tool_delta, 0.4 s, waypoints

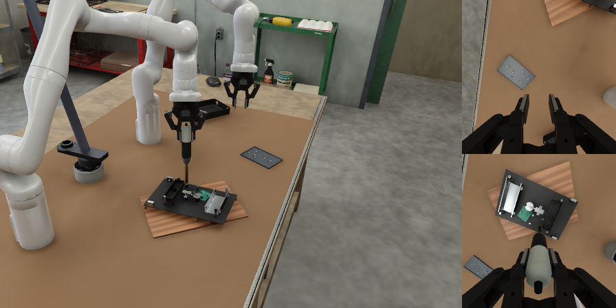R -108 595 1111, 2 100 -3, -99 2 -10, 31. L 69 577 1354, 0 100 0, -100 0 -1, 33. Camera 829, 3 51 86, 100 -6 0

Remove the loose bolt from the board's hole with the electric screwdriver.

R501500500500499482490 L500500500500500500500
